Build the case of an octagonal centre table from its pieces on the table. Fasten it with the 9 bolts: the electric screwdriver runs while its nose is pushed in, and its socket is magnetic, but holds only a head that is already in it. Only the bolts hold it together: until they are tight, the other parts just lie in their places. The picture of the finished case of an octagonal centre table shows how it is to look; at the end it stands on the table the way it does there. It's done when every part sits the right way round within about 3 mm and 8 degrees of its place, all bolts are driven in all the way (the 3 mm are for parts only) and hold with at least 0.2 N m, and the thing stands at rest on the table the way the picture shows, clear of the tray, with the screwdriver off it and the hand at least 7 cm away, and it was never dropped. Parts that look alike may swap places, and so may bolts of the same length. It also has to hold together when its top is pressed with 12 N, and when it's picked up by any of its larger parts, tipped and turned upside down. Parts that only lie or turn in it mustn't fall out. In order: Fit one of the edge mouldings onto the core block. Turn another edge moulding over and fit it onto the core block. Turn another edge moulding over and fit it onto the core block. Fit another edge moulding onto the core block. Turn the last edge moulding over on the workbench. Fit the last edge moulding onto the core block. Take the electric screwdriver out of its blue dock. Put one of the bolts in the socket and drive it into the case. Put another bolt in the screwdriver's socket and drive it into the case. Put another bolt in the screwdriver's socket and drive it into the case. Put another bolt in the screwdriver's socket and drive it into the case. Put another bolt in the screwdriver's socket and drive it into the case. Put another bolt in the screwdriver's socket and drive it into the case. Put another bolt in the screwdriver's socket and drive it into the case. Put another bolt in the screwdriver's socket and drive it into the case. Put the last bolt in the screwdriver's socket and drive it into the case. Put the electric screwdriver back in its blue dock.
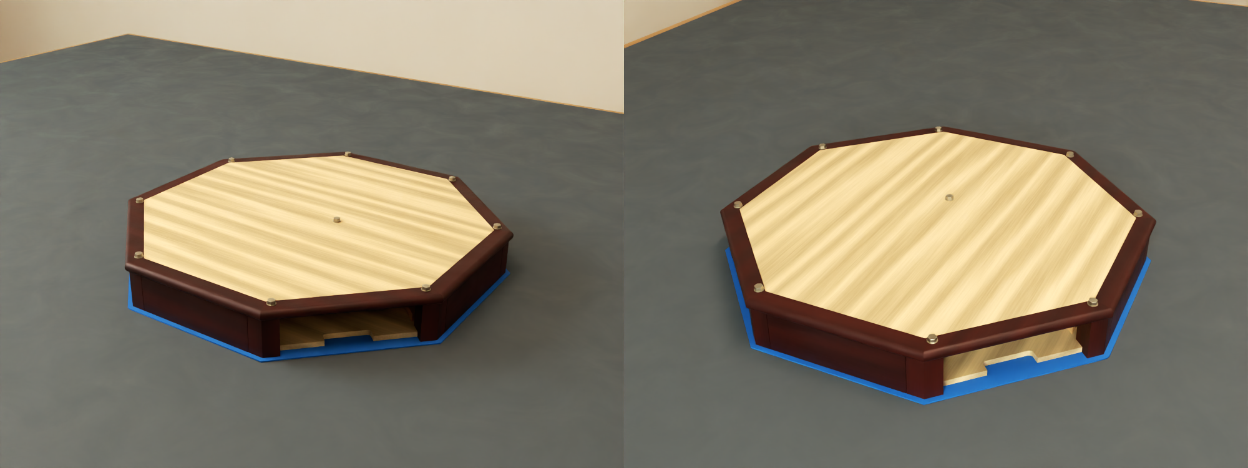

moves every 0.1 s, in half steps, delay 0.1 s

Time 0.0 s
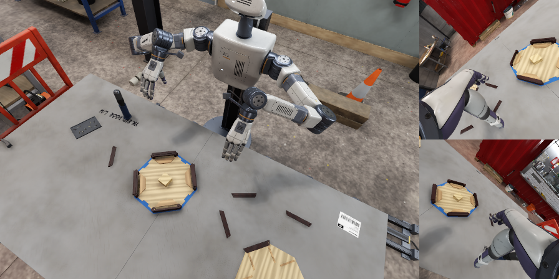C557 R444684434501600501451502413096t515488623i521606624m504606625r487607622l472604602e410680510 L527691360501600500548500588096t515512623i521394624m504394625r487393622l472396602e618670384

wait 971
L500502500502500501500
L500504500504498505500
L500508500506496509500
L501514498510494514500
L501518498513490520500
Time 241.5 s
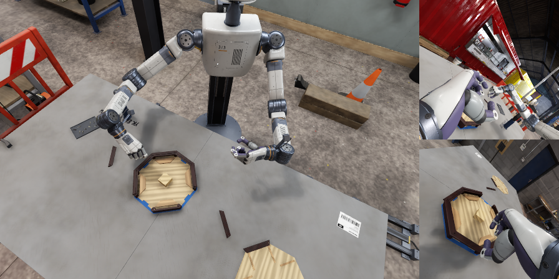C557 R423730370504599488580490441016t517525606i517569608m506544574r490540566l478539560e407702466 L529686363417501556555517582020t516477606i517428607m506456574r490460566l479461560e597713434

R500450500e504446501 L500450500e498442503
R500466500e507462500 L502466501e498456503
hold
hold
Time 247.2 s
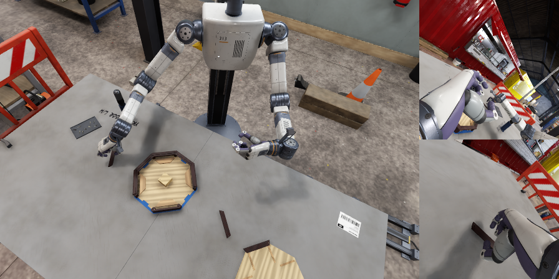C557 R380755381501600500402501480019t517523606i517571607m506544574r490540566l478539560e420708469 L529677363417501556555517582020t516477606i517428607m506456574r490460566l479461560e597702434

R491540503500520500500
R494530501
hold
R497502501502500501500
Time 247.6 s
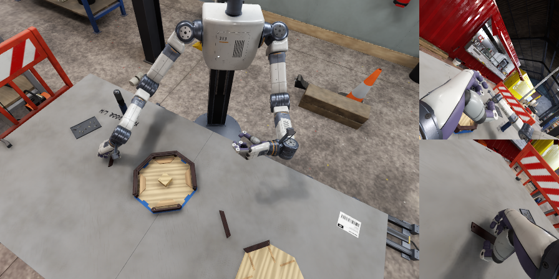C557 R378762382502600500400502496019t517523606i517571607m506544574r490540566l478539560e424709464 L529677363417501556555517582020t516477606i517428607m506456574r490460566l479461560e597702434

R500500500
hold
hold
hold
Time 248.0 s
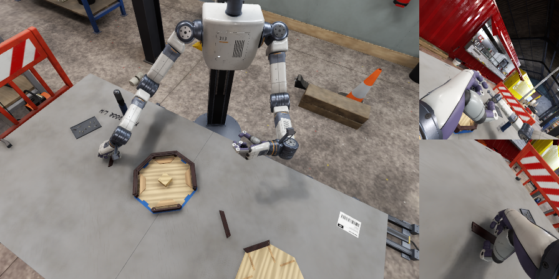C557 R378763382501600501400501496019t517523606i517571607m506544574r490540566l478539560e424709464 L529677363417501556555517582020t516477606i517428607m506456574r490460566l479461560e597702434

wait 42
R500502500
R500508500
R500512500
R500512500
R500508500
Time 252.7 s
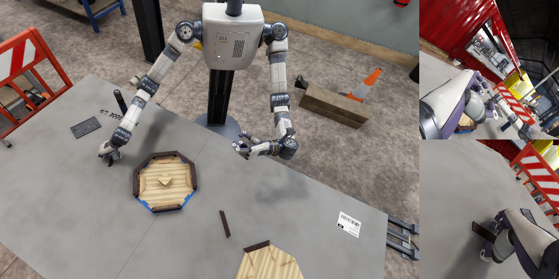C557 R378764382501600501400501496019t517523606i517571607m506544574r490540566l478539560e424709464 L529677363417501556555517582020t516477606i517428607m506456574r490460566l479461560e597702434

hold
R500502500
hold
Rt500505500i500496501
hold
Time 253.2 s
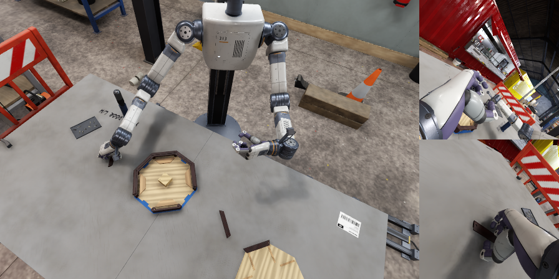C557 R377765382501600501400501496019t517523606i517571607m506544574r490540566l478539560e424709464 L529677363417501556555517582020t516477606i517428607m506456574r490460566l479461560e597702434

R500502500i500496500
Ri500495500
Rt500501500i500495500
Rt500502500
